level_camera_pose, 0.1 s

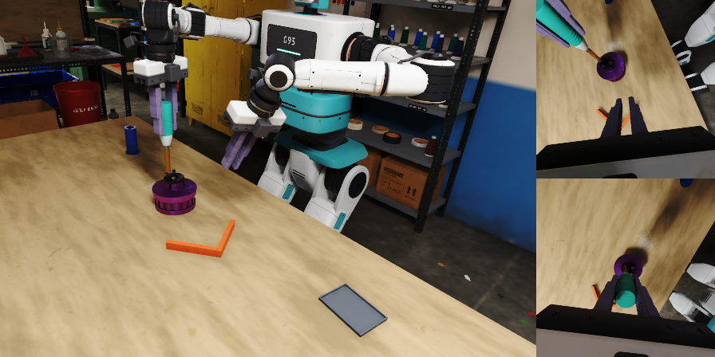R -236 347 930, 0 100 0, 53 0 85, 35. L -64 396 846, -38 90 23, 80 19 57, 15. Base. Camera 1337, 3 46 89, 100 -6 0
R441587482500600500553500585035 L484599462462590523580519557015 B500500500

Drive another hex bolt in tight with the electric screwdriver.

R441587482500600500553500585025
